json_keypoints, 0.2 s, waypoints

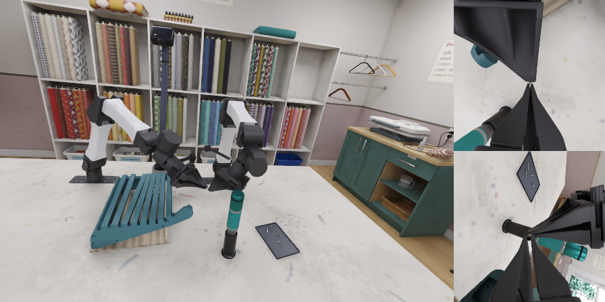R 363 193 161, 44 75 -49, 2 54 84, 6. L 374 217 158, 7 -47 -88, -81 49 -33, 1. Camera 990 135 556, -91 18 -37, 15 98 11
{"right": {"points": [310.5, 102.8, 220.5, 362.7, 186.1, 150.6, 363.3, 199.9, 172.2]}, "left": {"points": [366.1, 273.1, 263.6, 365.6, 221.8, 154.6, 382.9, 211.3, 161.6]}}

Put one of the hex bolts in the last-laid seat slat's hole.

{"right": {"points": [310.2, 103.6, 221.6, 362.8, 187.5, 153.0, 363.2, 198.5, 169.7]}, "left": {"points": [366.7, 273.1, 263.7, 364.7, 222.3, 154.3, 383.8, 210.8, 161.9]}}
